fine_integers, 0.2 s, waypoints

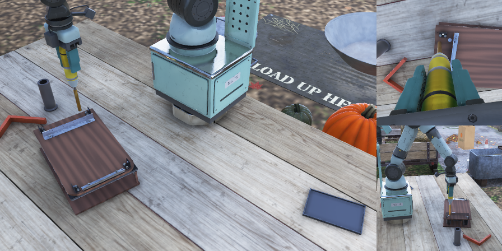R 340 -198 258, 0 0 -100, -1 100 0, 36. Camera 835 708 871, -56 -51 -66, -67 75 -1
33986,-19768,25794,109,-31408,-10,3585

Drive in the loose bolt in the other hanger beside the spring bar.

38094,-21239,26270,110,-31426,-8,137
